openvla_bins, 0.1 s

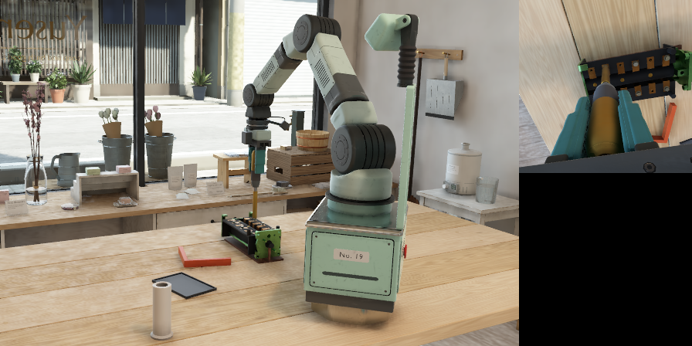R -9 -14 2041, -3 98 20, 45 19 -87, 30. Camera 623, 3 -98 -20

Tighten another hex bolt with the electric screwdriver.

127 128 128 128 128 128 54
